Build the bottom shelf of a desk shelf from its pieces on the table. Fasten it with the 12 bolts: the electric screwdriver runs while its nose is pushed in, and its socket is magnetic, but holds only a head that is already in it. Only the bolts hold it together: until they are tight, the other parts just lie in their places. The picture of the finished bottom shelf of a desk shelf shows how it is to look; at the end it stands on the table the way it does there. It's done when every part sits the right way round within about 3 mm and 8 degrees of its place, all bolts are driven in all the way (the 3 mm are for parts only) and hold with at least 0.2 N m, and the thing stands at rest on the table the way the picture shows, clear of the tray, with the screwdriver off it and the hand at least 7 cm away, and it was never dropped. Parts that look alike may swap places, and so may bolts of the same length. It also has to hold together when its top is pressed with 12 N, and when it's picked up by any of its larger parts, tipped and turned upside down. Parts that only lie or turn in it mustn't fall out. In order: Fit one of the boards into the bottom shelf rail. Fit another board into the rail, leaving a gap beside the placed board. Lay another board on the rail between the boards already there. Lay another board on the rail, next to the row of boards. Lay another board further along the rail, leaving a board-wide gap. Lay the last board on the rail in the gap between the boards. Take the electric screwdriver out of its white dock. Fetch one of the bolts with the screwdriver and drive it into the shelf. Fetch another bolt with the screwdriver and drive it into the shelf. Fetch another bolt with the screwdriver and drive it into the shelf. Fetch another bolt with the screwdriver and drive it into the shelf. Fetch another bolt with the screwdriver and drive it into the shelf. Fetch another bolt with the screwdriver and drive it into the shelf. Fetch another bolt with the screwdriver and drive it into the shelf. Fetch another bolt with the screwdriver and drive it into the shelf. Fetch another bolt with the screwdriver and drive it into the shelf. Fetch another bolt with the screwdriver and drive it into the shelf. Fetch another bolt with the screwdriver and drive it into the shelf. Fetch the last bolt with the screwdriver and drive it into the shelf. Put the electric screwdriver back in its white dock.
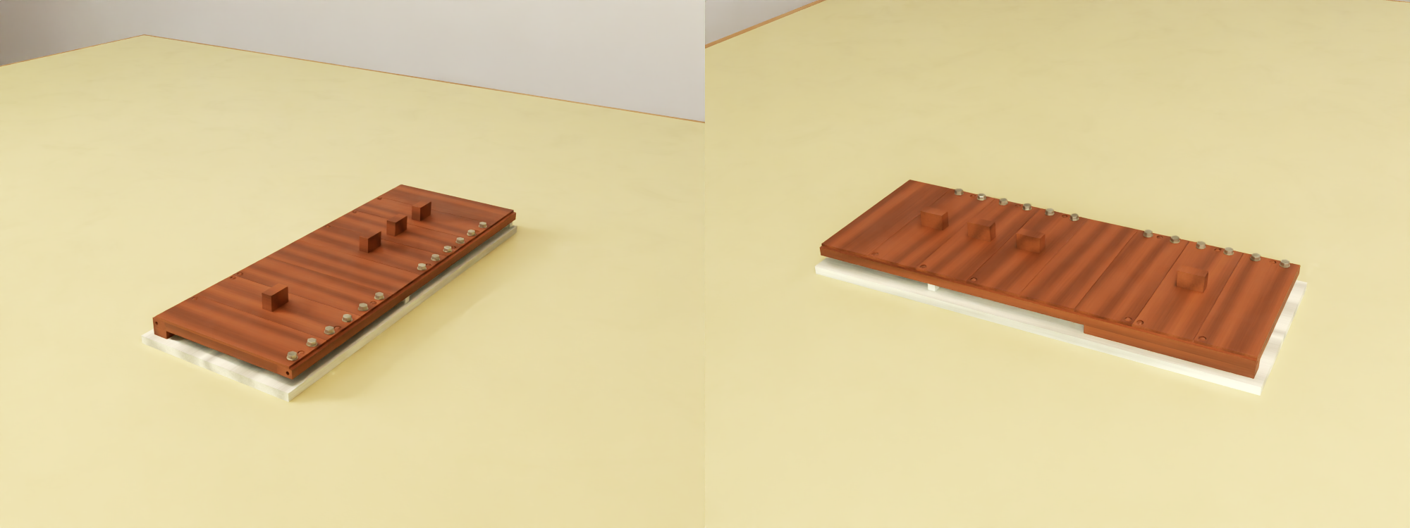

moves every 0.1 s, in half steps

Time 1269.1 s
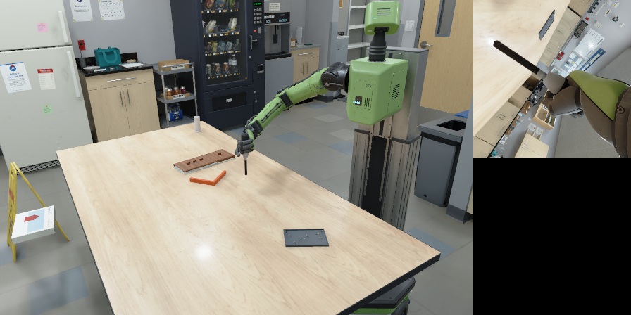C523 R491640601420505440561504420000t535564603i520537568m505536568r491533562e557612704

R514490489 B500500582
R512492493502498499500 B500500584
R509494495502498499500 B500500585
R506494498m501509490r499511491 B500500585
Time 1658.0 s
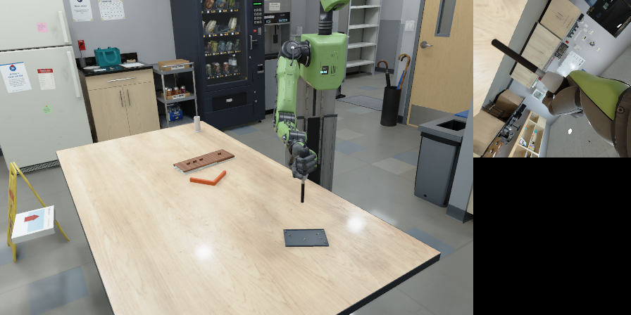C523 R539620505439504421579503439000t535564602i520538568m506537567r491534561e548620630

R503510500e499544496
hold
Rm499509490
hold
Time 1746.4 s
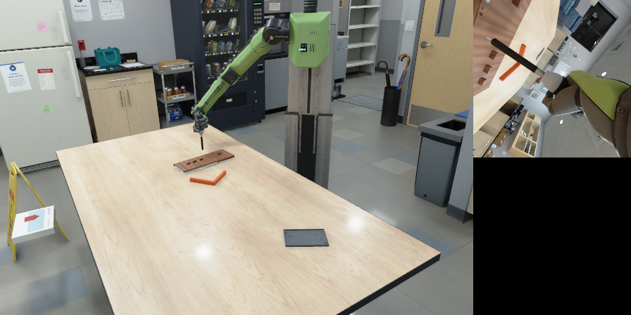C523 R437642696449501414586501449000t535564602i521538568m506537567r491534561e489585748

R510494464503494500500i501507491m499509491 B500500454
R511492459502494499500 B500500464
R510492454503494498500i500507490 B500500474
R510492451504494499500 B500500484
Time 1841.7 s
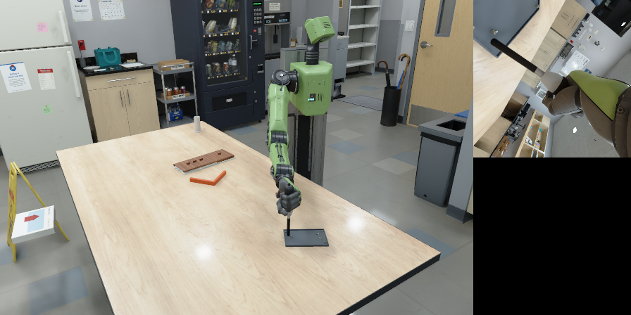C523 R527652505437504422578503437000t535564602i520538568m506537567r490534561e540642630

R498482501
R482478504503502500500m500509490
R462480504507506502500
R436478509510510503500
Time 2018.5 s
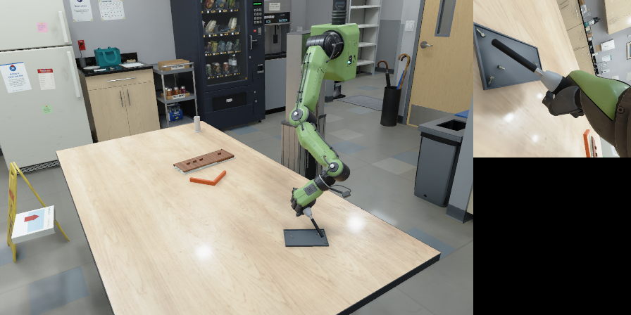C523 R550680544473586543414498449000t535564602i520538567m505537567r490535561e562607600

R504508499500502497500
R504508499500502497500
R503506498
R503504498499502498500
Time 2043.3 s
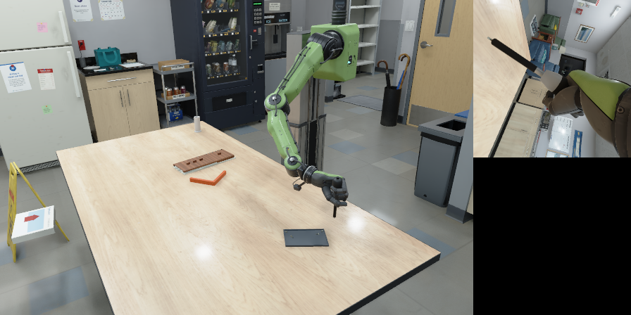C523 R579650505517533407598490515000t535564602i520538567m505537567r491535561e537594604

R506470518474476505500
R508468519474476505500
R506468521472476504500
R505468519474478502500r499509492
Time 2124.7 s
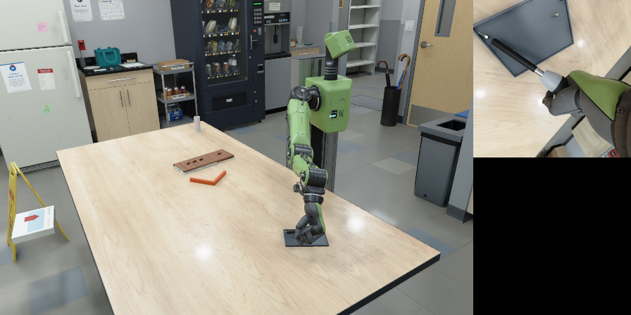C523 R540673487432541439563576481000t535564602i520538567m505537566r490535560e559642589

hold
R503498500
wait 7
Ri500507492
hold
hold
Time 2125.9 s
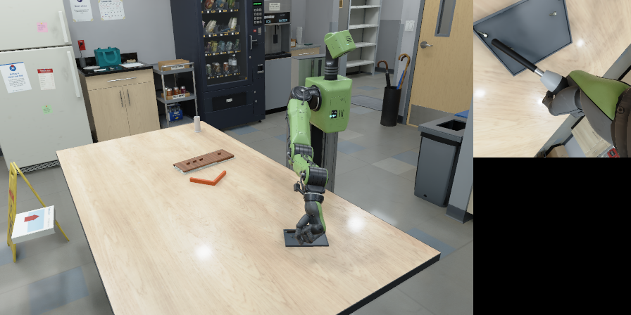C523 R541672486432541439563576481000t535565602i520538567m506537567r490535560e559642589

hold
Ri501507491
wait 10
Ri501506491
hold
hold
hold
hold
hold
Rm501510493
hold
R503496500m500510493
R503490500
R497482500497502500500
R486478498489506499500
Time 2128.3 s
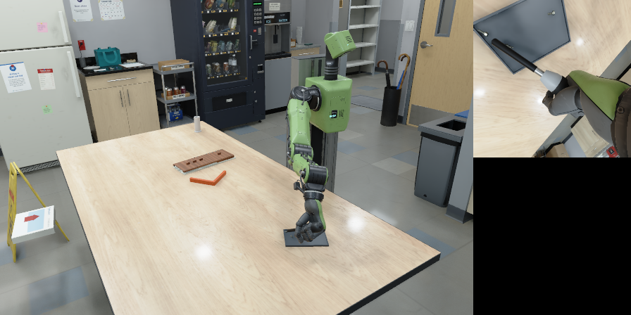C523 R540670486432540439562575479000t535565602i520538567m506537567r490535560e559642589

R475476497480508498500
R465470497475512497500i500506491
R462464499469512496500
R462464504466512496500
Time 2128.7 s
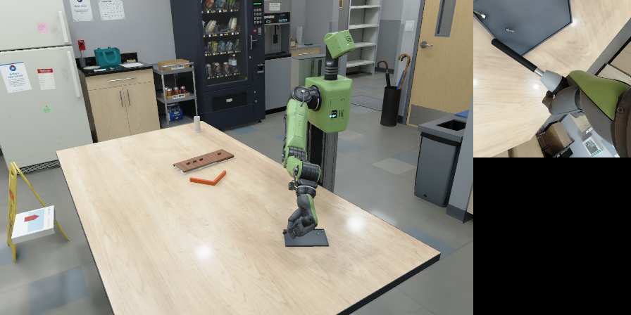C523 R533664486428531438562569462000t535565602i520538567m506537567r490535560e553647593

R466468509465510494500
R470470513464508493500
R474472518465506491500
R476472521467504490500
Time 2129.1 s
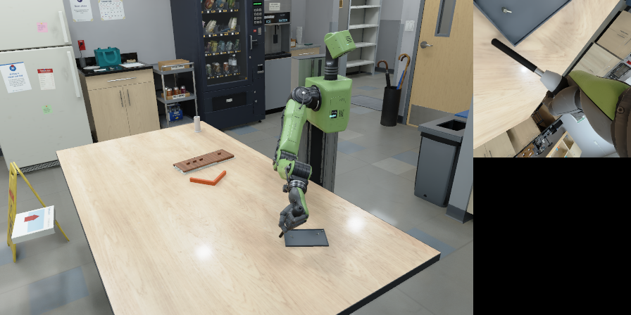C523 R526657489425517437562551440000t535565602i520538567m506537566r490535560e545654600

R478476524467502490500
R484480528466498489500
R489482534467494487500
R494484541469492486500
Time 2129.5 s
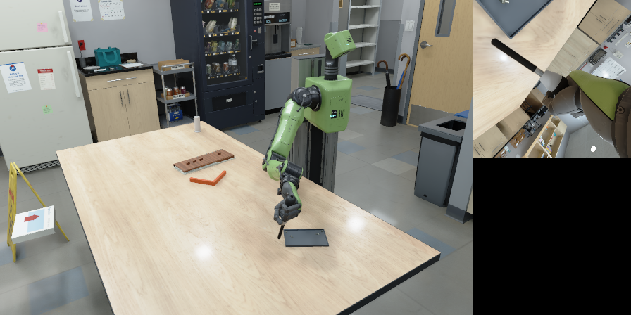C523 R522653495427507432566530431000t535565602i520538567m506537566r490535560e535660611

R499488544471488485500m499510493
R504492548475482484500
R509498551479480483500
R513500553485476484500
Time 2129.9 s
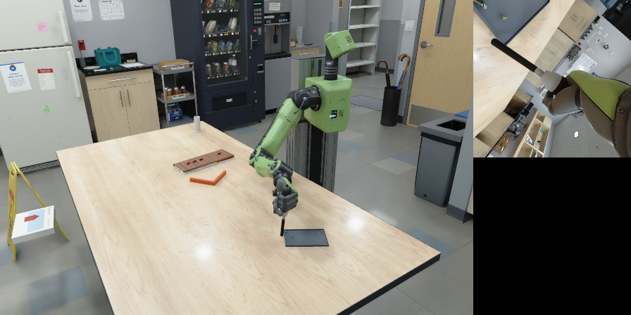C523 R524651505437502423577510437000t535565602i520538567m505537566r490535560e521661624

R516504551490476487500
R515504542495480491500
R509504528499486493500
hold
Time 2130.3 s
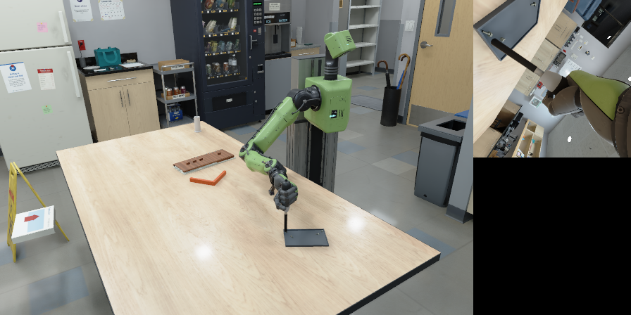C523 R527652511447503415585502447000t535564602i520538567m505537566r490535560e510657633

Ri501506491
Rm500510494
hold
hold
hold
hold
hold
hold
hold
hold
Rm501510493
hold
hold
hold
hold
Rm499510494
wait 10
Rr499510494
hold
Ri500507491
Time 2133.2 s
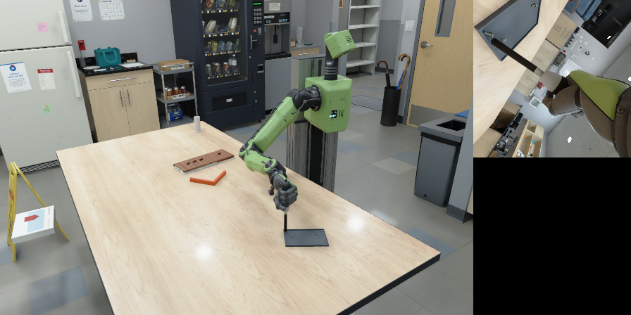C523 R527652511447503415585502447000t535564602i520538567m505537567r490535560e510657634

hold
hold
hold
hold
hold
hold
Ri501507491
hold
hold
hold
Rm501510493
hold
hold
Rm500510493
hold
Rr499509493
hold
hold
Rm499510493
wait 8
Rr500509493
hold
hold
hold
hold
Rm500510494
R504500505
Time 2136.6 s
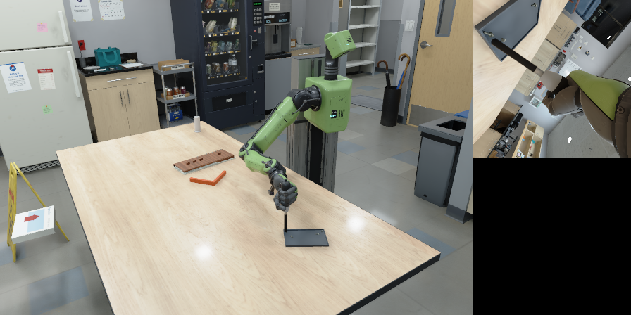C523 R527652511447503415585502447000t535564602i520538567m505537566r491535560e510657634

R508502504503504500500
R509504505506504501500
hold
R502504503r499510494
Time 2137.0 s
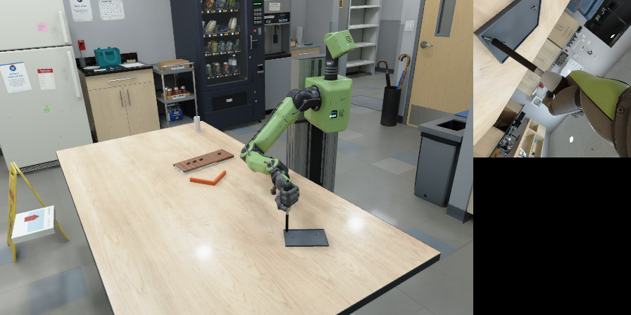C523 R528652512445504416584504446000t535564602i520538567m505537567r491535560e511658633

hold
R501504502
R499502498502500499500
R500502497502502499500i501506491
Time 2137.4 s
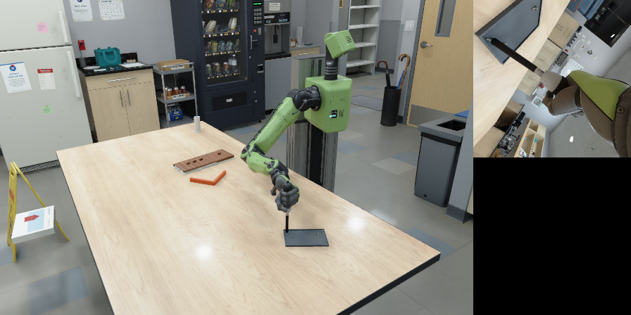C523 R528653511445504416584504446000t535565602i520538567m505537567r491535560e512659633

R502502496
R503502498
R501502502r499509493
R500502503
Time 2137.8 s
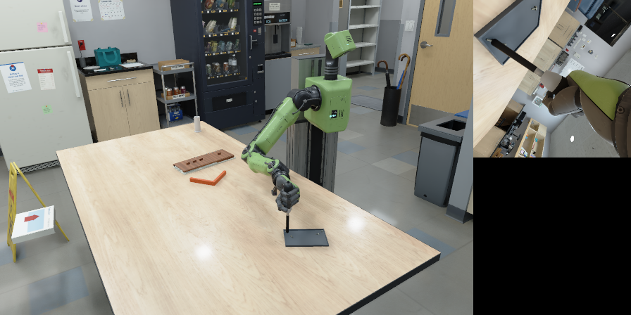C523 R528653511445504417583504445000t535564602i520538567m505537567r491535560e513659633

R497502502500498500500
R497502502
hold
R500500503m500510493
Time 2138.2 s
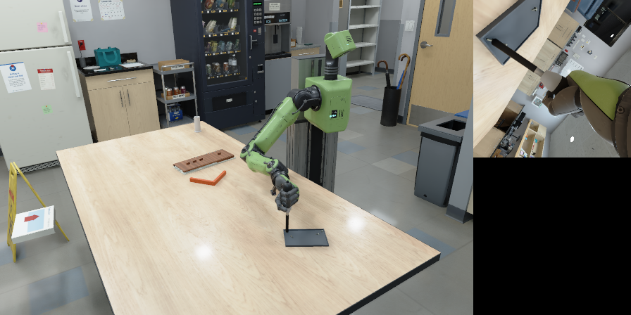C523 R528653512446504416584503446000t535564602i520538567m505537567r490535560e511658634

R501500504501498502500
R502498503
R502496503
R501492502500500500500
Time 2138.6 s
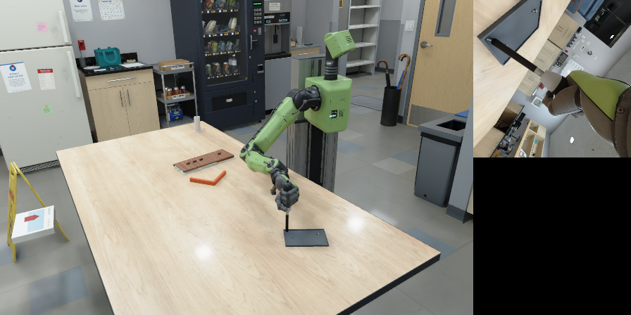C523 R528653512446504416584504446000t535564602i520538567m506537566r491535560e511658634

hold
R496492501
R487494503
R481496502
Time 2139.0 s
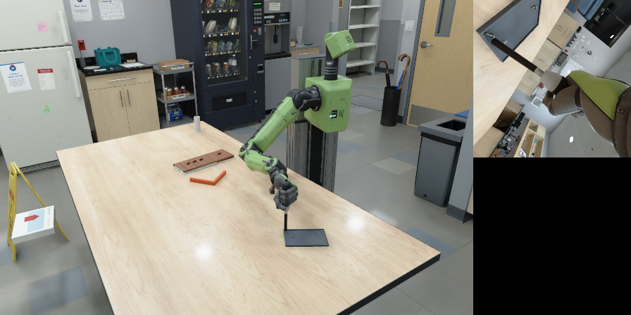C523 R526652512446504416584504446000t535564602i520538567m506537566r491535560e510657634

hold
hold
hold
hold
hold
hold
hold
Rr499510494
hold
hold
hold
hold
hold
Ri500507491
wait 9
Ri501507491
hold
hold
hold
hold
hold
hold
hold
hold
Rr499509493
hold
hold
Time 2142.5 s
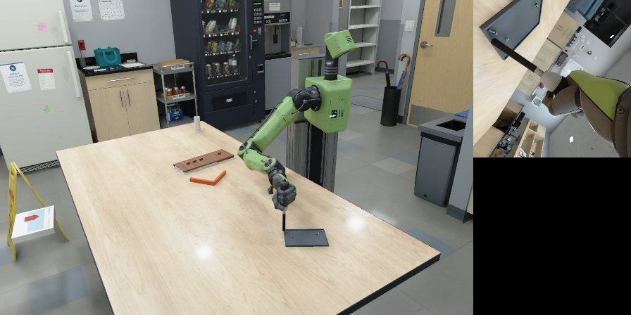C523 R525652512446504416584504446000t535564602i520538567m505537566r490535560e509656634

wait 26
Ri501506491
hold
hold
hold
hold
hold
hold
hold
hold
hold
hold
hold
hold
hold
hold
hold
hold
hold
hold
R501498504
R501492504
R498486504
R488482504i501507491
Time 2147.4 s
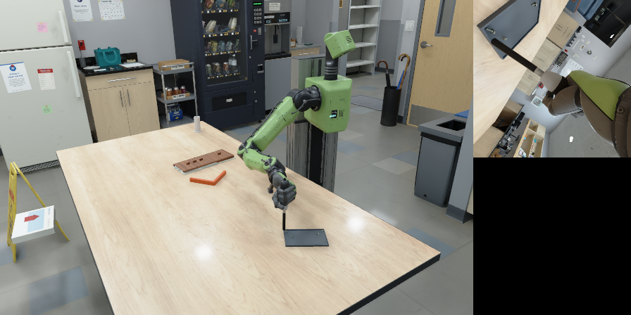C523 R525651512446504416584504446000t535564602i520538567m506537566r490535560e508655634

R477478503499496498500m500510494
R464472503499492498500
R455470504500488500500
R458478505503490500500
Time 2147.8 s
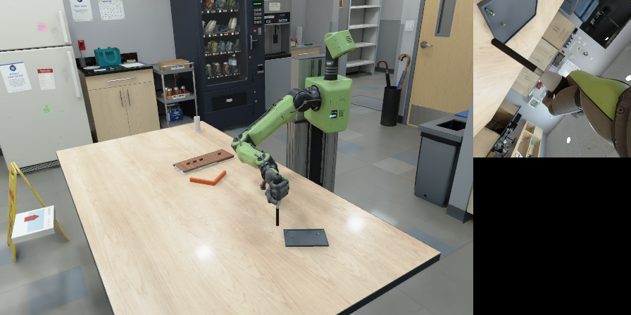C523 R518645512450502413587503450000t535564602i520538567m506537567r490535560e500644636

R466492506506492501500
R481500505i500507491
hold
hold
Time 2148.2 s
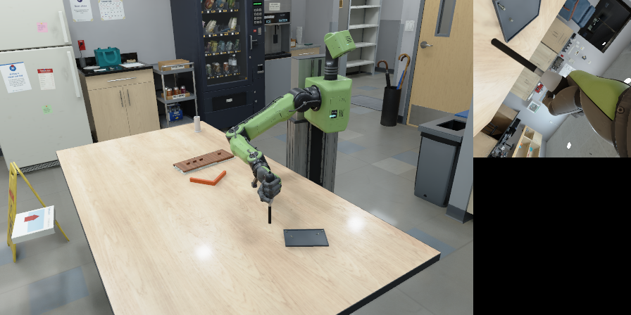C523 R514645513453504412588504453000t535565602i520538567m506537567r490535560e496637637

hold
Rr499510494
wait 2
R504498502 B500500505
R517500502499496498500 B500500517
R538500503496494498500 B500500531
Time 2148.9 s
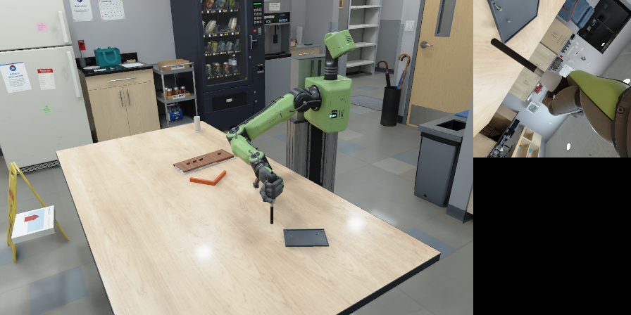C523 R518645511456504410590503456000t535565602i520538567m506537567r490535560e497638635

R551502504494494499500 B500500535
R535500503496496498500m499510493 B500500525
R494498502502500499500i501506491
R459494499507504502500
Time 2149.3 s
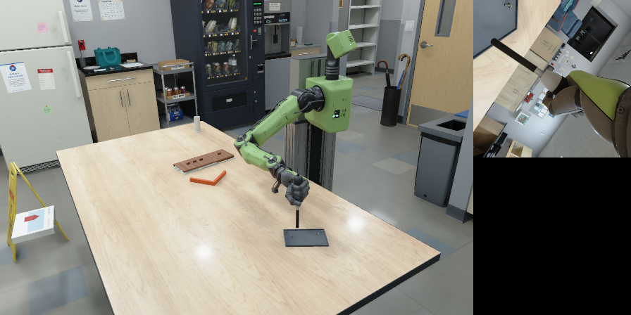C523 R539645506465501406594501465000t535565602i520538567m505537567r490535560e504643627

R452496497507506502500m500510493
R468498497506504501500r500509493
hold
hold
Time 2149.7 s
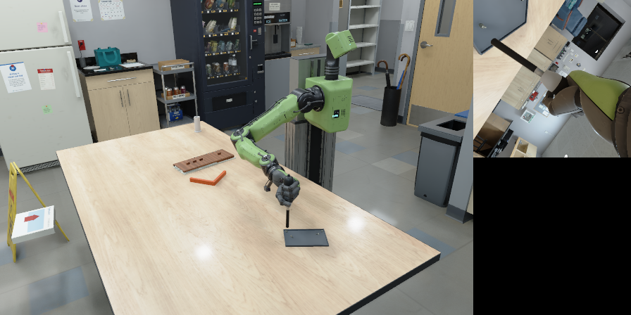C523 R530645505462504408592504462000t535564602i520538567m505537567r491535560e501637627

R500498503
R501498502
hold
Rm500510493r499509493
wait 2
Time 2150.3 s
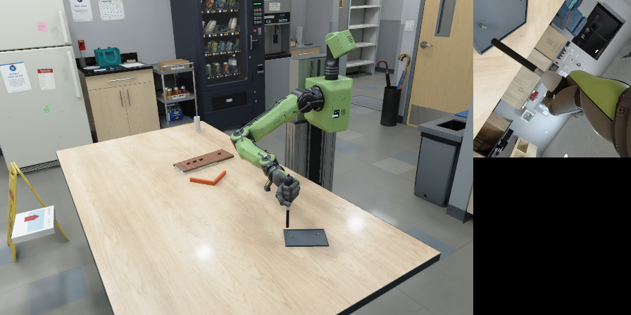C523 R530645505462504408592504462000t535564602i520538567m505537566r491535560e501638627

hold
hold
R500500500
R500506500e506510501
R503514500500500500500
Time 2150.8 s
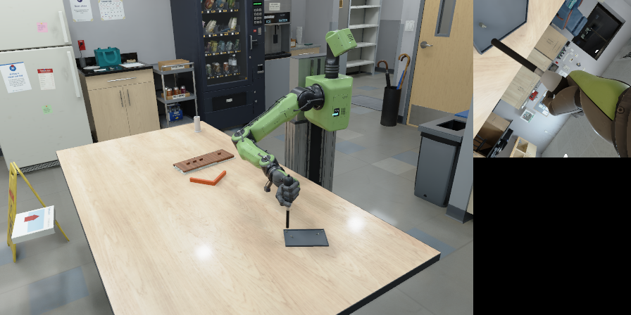C523 R530646505461503408592504462000t535564602i520538567m505537566r491535560e502638627

R501526502
R500524503503500500500
R501518504
hold
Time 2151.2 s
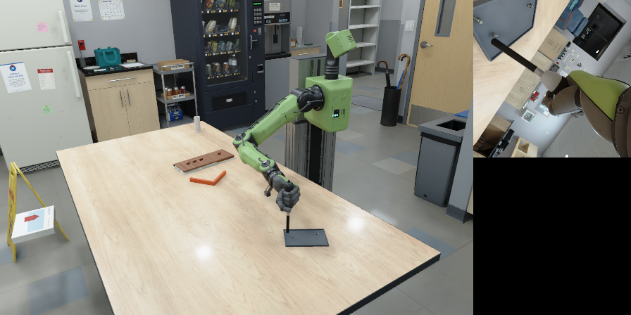C523 R530650505461504408592504462000t535564602i520538567m505537566r491535560e504642628

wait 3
R500498503
hold
Rr499510494
hold
hold
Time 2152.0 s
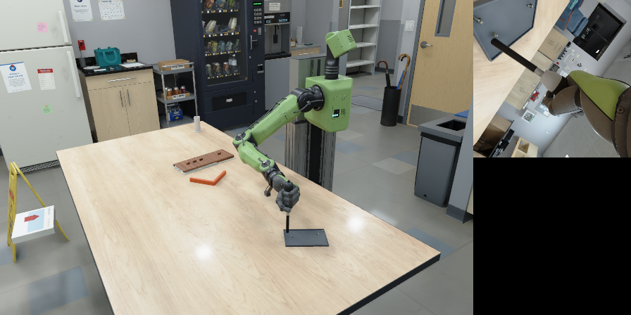C523 R530650505461504408592504462000t535564602i520538567m506537567r491535560e504642628

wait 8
Ri501507491
hold
hold
hold
Rm501510494
hold
hold
Rm500510493
hold
hold
Rm499510493r498509493
hold
hold
Ri500507491r499509493
hold
hold
hold
Rr500509493
hold
hold
hold
hold
hold
hold
Ri501506491
hold
hold
hold
hold
hold
Rm501510493
hold
hold
hold
hold
Rm499510494
hold
Rr499510494
hold
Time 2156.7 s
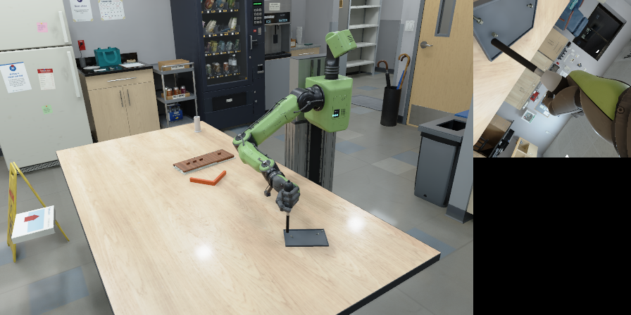C523 R530650505461504408592504462000t535564602i520538567m505537567r491535560e504642628

hold
hold
hold
Rm500510493
hold
hold
hold
hold
Rr499509493
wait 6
R503500500502502499500
R512508496502510499500
R517512492502514499500
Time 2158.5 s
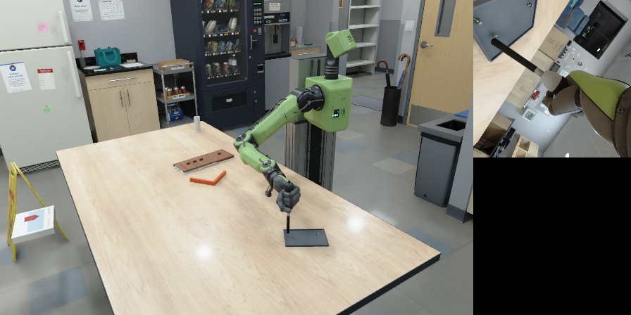C523 R531651505459504409591504459000t535564602i520538567m505537567r490535560e505645628

R515510493502510499500
R507504499
R500502503
R500502503
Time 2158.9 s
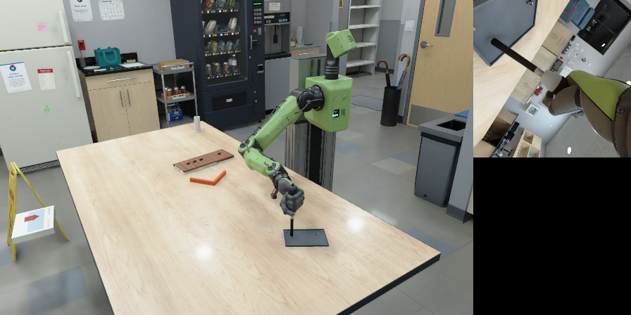C523 R532653504454504411589503455000t535564602i520538567m505537567r490535560e509650627

R500504500
R502504499502502499500
R508502497502504499500i501507491
R516502495500506500500
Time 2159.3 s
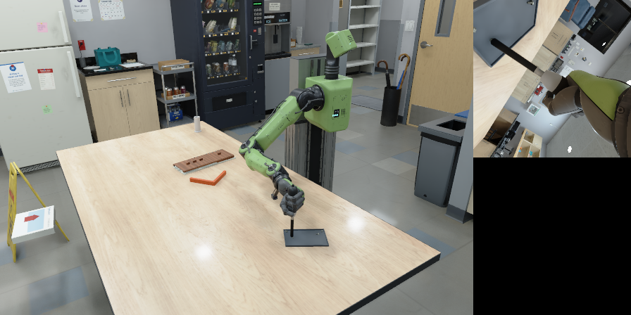C523 R533653504453504412588503453000t535564602i520538567m505537567r490535560e511651626

R519502492500506500500
R521502491500506500500
R521500491
R521500488500504500500
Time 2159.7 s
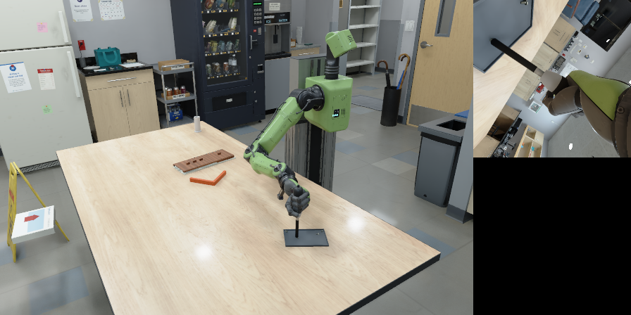C523 R537653503450505413587504450000t535564602i520538567m505537567r490535560e516656624

R521500488
R521502488500502500500
R521500488500502500500
R520500487
